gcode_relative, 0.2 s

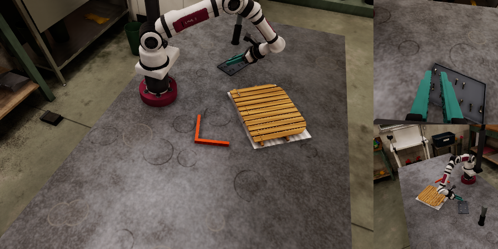R 255 276 59, -73 15 -67, 15 99 7, 16. Camera 403 -649 745, -23 56 -79, 93 38 0

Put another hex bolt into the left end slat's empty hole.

G91 G1 X9.1 Y-0.4 Z-6.8 A-1.0 B5.8 C-7.4 S16.0
